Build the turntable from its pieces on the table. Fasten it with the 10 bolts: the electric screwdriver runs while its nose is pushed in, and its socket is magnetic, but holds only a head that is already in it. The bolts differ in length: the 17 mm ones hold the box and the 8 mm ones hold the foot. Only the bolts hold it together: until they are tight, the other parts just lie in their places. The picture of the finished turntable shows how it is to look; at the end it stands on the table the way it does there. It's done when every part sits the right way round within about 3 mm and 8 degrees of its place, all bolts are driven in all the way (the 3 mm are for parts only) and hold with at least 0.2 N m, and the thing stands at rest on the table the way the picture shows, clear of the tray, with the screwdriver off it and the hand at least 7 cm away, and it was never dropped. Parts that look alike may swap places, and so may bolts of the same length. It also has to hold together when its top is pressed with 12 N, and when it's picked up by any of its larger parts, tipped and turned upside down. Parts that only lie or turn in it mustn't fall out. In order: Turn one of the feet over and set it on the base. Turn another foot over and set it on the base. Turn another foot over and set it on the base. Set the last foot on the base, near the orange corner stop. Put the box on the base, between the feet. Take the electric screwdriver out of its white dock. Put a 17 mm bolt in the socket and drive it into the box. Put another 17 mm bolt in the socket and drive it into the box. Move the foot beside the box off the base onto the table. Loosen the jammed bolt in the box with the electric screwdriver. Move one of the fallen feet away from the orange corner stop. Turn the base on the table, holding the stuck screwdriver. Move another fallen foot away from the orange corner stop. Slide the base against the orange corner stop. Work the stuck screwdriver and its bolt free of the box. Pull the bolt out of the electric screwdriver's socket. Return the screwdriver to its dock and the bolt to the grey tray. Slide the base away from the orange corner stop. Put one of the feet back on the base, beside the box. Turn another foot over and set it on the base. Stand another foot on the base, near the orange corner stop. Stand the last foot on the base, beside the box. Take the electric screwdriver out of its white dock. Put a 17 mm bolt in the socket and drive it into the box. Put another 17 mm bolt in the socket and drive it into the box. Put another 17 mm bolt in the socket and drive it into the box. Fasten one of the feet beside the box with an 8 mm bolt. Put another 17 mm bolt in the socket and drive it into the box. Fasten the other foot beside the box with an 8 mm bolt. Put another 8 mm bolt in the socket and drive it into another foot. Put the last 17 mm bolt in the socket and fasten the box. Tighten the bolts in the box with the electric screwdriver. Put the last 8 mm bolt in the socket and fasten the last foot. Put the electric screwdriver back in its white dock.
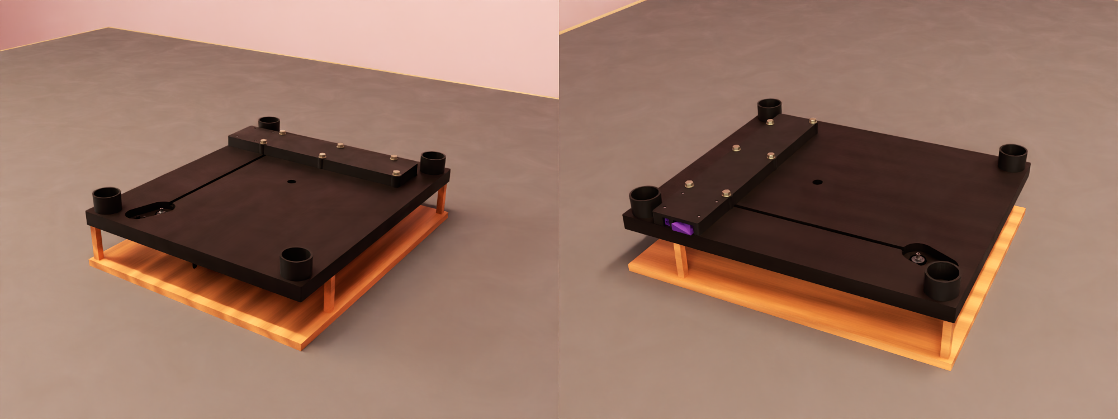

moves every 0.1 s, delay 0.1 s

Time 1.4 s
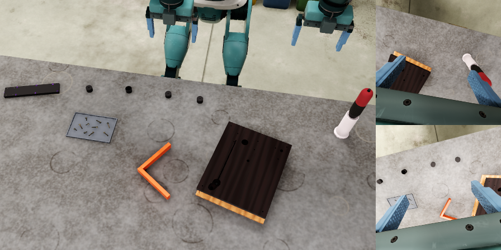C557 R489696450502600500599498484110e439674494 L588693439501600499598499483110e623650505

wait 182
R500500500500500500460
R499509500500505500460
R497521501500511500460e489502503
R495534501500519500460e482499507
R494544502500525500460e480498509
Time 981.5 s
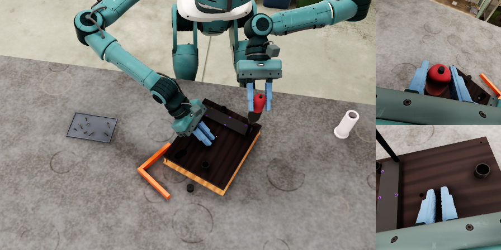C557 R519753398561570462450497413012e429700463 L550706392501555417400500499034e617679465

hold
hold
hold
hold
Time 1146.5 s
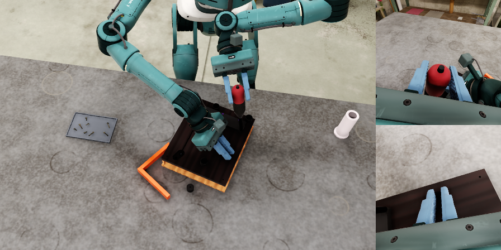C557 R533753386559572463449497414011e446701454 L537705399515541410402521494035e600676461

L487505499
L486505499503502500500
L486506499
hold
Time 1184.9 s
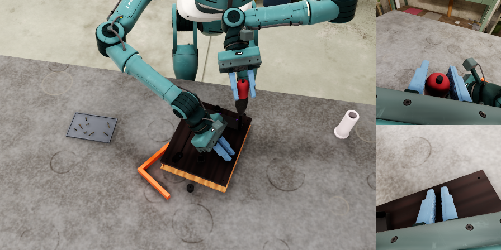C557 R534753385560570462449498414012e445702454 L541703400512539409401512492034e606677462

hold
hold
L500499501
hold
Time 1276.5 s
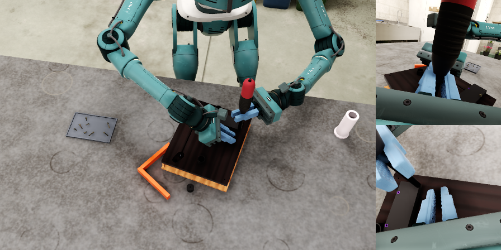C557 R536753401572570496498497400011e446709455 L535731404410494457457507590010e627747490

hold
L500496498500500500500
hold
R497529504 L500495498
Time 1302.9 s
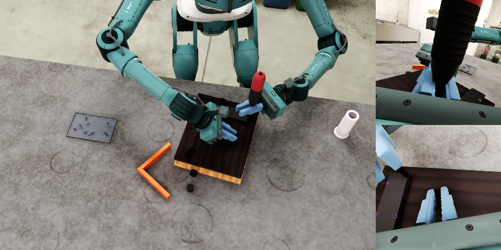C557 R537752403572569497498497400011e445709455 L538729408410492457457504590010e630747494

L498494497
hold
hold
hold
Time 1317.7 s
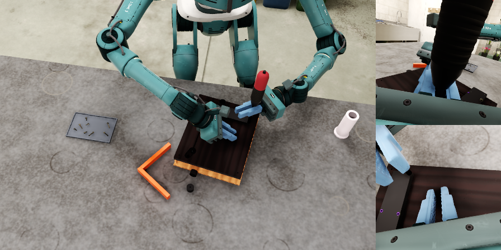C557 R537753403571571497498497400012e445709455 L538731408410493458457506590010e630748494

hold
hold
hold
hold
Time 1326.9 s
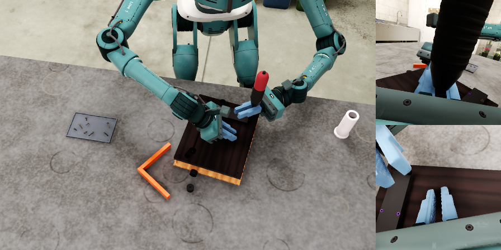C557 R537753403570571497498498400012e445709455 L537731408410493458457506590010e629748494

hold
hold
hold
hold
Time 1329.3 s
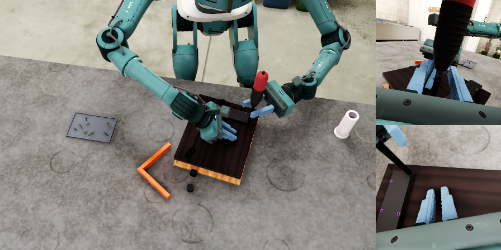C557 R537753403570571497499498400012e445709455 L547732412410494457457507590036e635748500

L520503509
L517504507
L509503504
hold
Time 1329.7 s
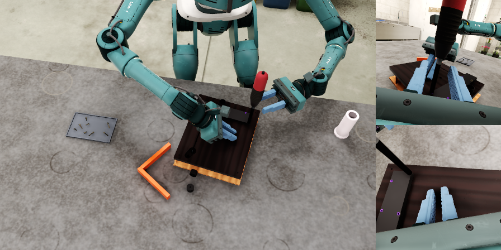C557 R537753403570571497498498400012e445709455 L556733417410494458457507590036e640748508

hold
hold
hold
hold
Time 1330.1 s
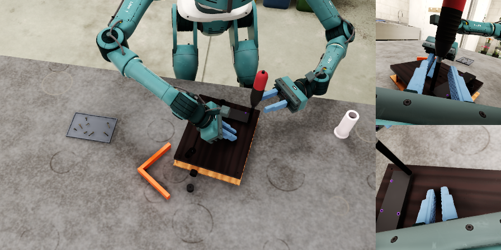C557 R537753403570571497498498400012e445709455 L556733417410493458457507590036e640748508

hold
hold
hold
hold
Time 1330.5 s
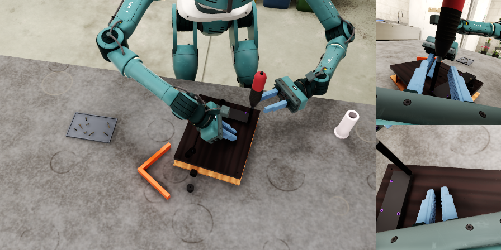C557 R537753403570571497498498400012e445709455 L556733417410493458457507590036e640748508

hold
hold
hold
hold
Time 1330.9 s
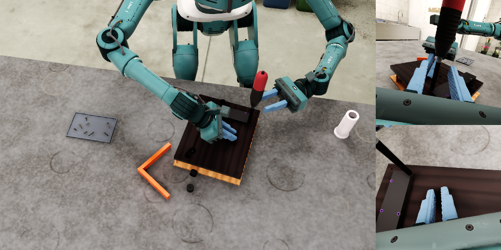C557 R537753403570571497498498400012e445709455 L556733417410493458457507590036e640748508

hold
hold
hold
hold
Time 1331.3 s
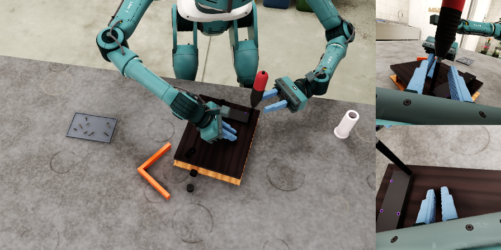C557 R537753403570571497498498400012e445709455 L556733417410493458457507590036e640748508

hold
hold
hold
hold
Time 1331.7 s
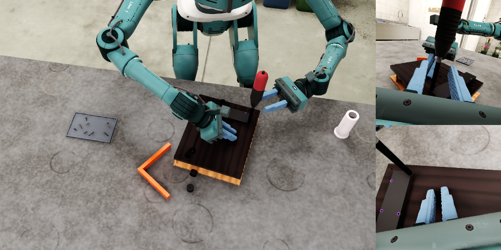C557 R537753403570571497498498400012e445709455 L556733417410493458457507590036e640748508

hold
hold
hold
hold
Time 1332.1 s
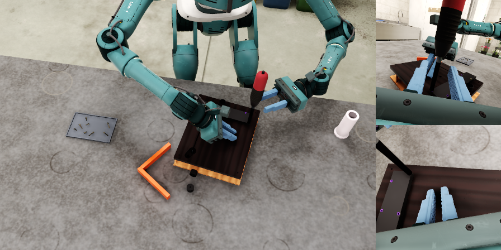C557 R537753403570571497498498400012e445709455 L556733417410493458457507590036e640748508

hold
hold
hold
hold
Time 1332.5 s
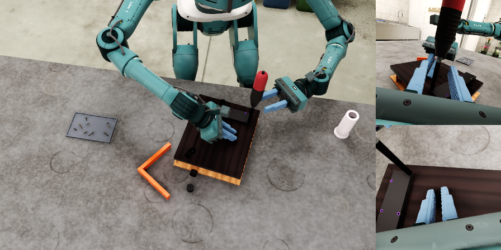C557 R537753403570571497498498400012e445709455 L556733417410493458457507590036e640748508

hold
hold
hold
hold
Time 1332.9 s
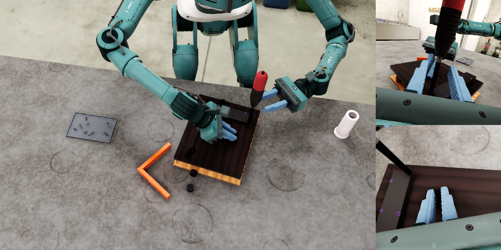C557 R537753403570571497498498400012e445709455 L556733417410493458457507590036e640748508

hold
hold
hold
hold
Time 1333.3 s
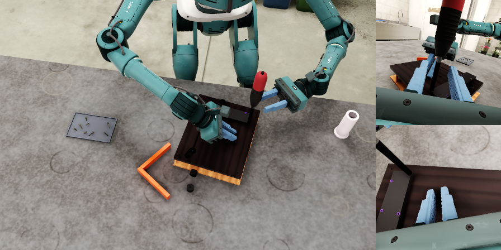C557 R537753403570571497498498400012e445709455 L556733417410493458457507590036e640748508

hold
hold
hold
hold
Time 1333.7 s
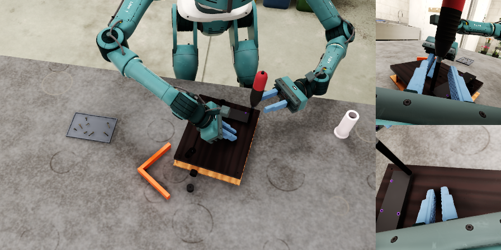C557 R537753403570571497498498400012e445709455 L556733417410493458457507590036e640748508

hold
hold
hold
hold
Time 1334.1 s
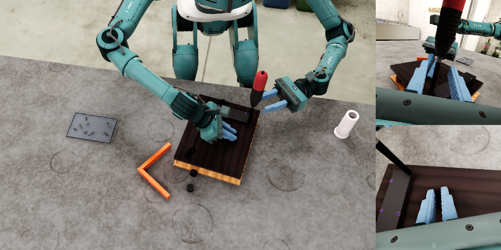C557 R537753403570571497498498400012e445709455 L556733417410493458457507590036e640748508

hold
hold
hold
hold
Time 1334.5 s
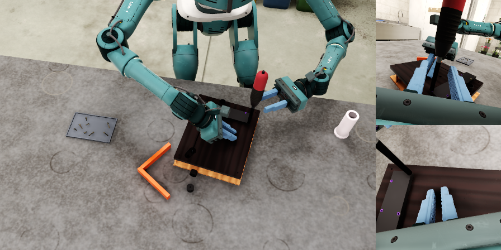C557 R537753403570571497498498400012e445709455 L556733417410493458457507590036e640748508

hold
hold
hold
hold
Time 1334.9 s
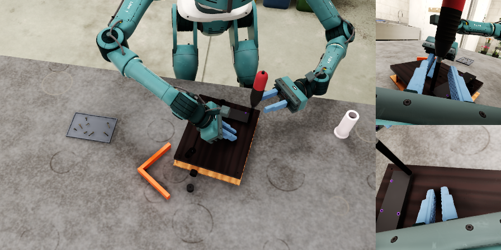C557 R537753403570571497498498400012e445709455 L556733417410493458457507590036e640748508

hold
hold
hold
R498512501
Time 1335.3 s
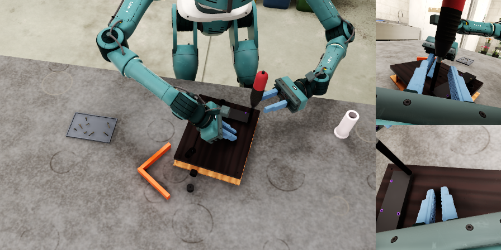C557 R537753403570571497498498400012e445709455 L556733417410493458457507590036e640748508

R498509501
R499504501
R499496501e500491499
R499487504499499502523
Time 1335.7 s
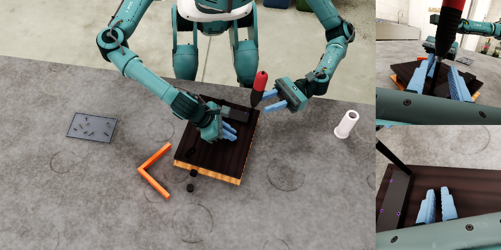C557 R537753404569572498499498400012e446707454 L556733417410493458457507590036e640748508

R498480514497495504500
R497482526496489507500
R495485538494484509500
R493486547492481511500
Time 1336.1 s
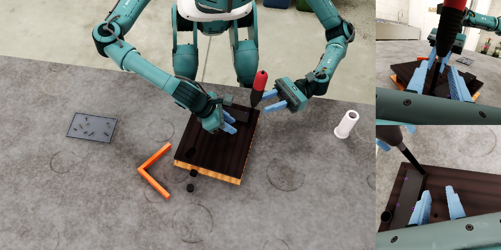C557 R535745412563577502510493401035e442700455 L556733416410493458457507590036e640748508

R492486551492479512500
R492488550492478513500
R493489542491476514500e503478499
R493490534490474514500
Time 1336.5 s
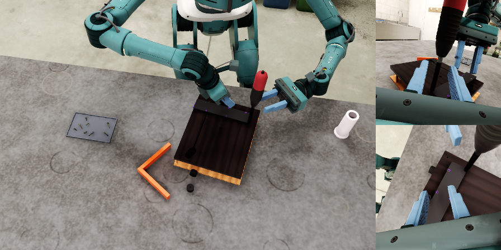C557 R532739433546588508543486411035e440691456 L556733417410493458457507590036e640748508

R495494521490473515500 L501500500
R495498508490473516500
R497502497490474515500
R497505490490474515500
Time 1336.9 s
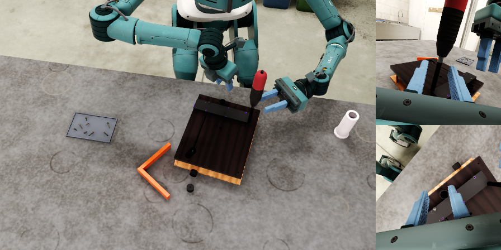C557 R529737440522597507577487438035e448685453 L556733417410493458457507590036e640748508

R498513488491477514500
R499520490492482511500
R499523494495489506500e510503497
R499522497
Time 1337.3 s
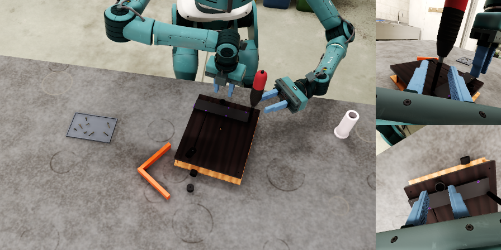C557 R529743435502600498594498467035e457684450 L556733417410493458457507590036e640748508

R500514499
R500505500500500500500
hold
hold
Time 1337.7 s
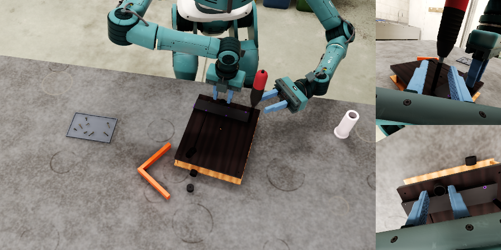C557 R528748435501600498595498468035e457686450 L556733417410493458457507590036e640748508

hold
hold
hold
hold
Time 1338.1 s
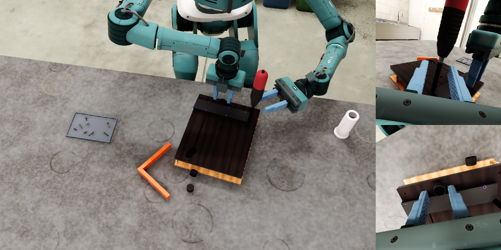C557 R528748435501600498595498468035e457686450 L556733417410493458457507590036e640748508

hold
hold
hold
hold
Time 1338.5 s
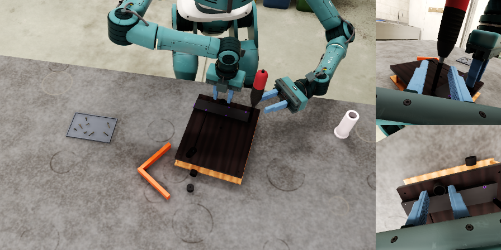C557 R528748435501600498595498468035e457686450 L556733417410493458457507590036e640748508

hold
hold
hold
hold
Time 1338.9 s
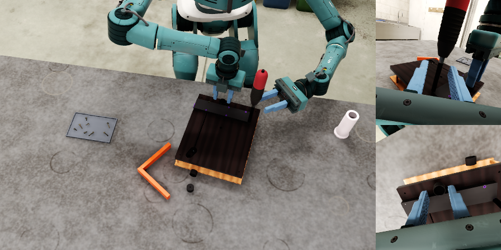C557 R528748435501600498595498468035e457686450 L556733417410493458457507590036e640748508

hold
hold
hold
hold
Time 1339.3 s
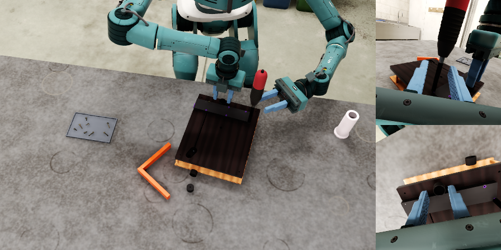C557 R528748435501600498595498468035e457686450 L556733417410493458457507590036e640748508

hold
hold
hold
hold
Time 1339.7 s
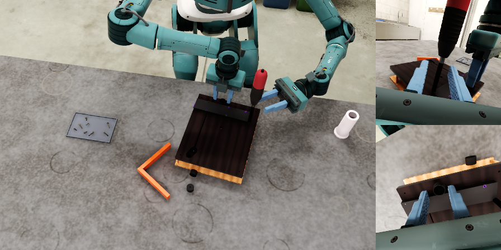C557 R528748435501600498595498468035e457686450 L556733417410493458457507590036e640748508

hold
hold
hold
hold
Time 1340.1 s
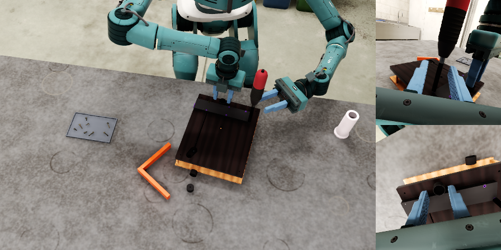C557 R528748435501600498595498468035e457686450 L556733417410493458457507590036e640748508

hold
hold
hold
hold
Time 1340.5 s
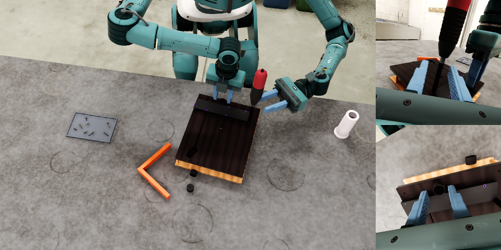C557 R528748435501600498595498468035e457686450 L556733417410493458457507590036e640748508

hold
hold
hold
hold
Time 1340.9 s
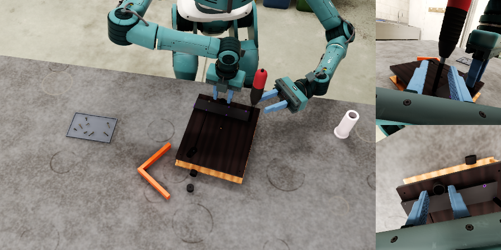C557 R528748435501600498595498468035e457686450 L556733417410493458457507590036e640748508

hold
hold
hold
hold
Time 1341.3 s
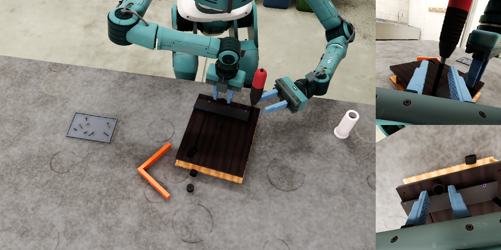C557 R528748435501600498595498468035e457686450 L556733417410493458457507590036e640748508

hold
hold
hold
hold
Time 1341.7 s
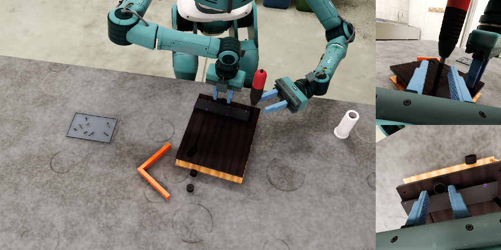C557 R528748435501600498595498468035e457686450 L556733417410493458457507590036e640748508

hold
hold
hold
hold
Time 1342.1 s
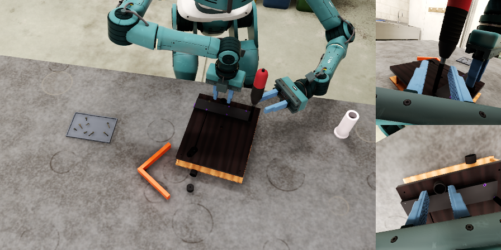C557 R528748435501600498595498468035e457686450 L556733417410493458457507590036e640748508

hold
hold
hold
hold
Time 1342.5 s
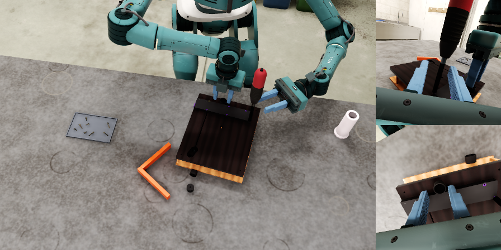C557 R528748435501600498595498468035e457686450 L556733417410493458457507590036e640748508

hold
hold
hold
hold
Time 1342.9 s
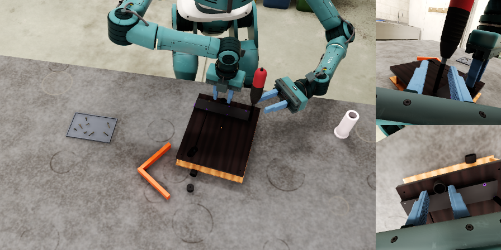C557 R528748435501600498595498468035e457686450 L556733417410493458457507590036e640748508

hold
hold
hold
hold
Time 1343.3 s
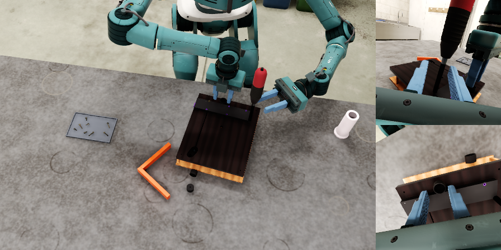C557 R528748435501600498595498468035e457686450 L556733417410493458457507590036e640748508

hold
hold
hold
hold
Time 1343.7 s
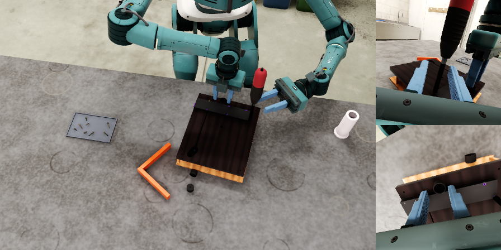C557 R528748435501600498595498468035e457686450 L556733417410493458457507590036e640748508

hold
hold
hold
hold
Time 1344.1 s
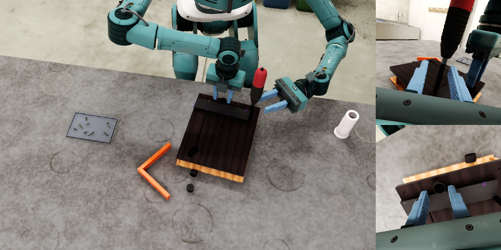C557 R528748435501600498595498468035e457686450 L556733417410493458457507590036e640748508

hold
hold
hold
hold
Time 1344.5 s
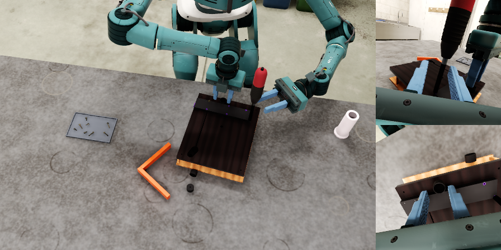C557 R528748435501600498595498468035e457686450 L556733417410493458457507590036e640748508

hold
hold
hold
hold
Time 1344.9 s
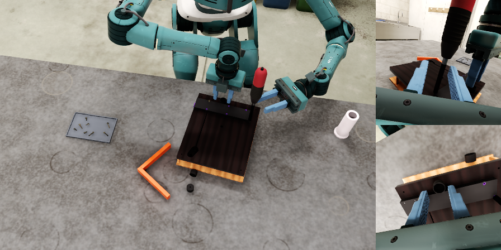C557 R528748435501600498595498468035e457686450 L556733417410493458457507590036e640748508

hold
hold
hold
hold
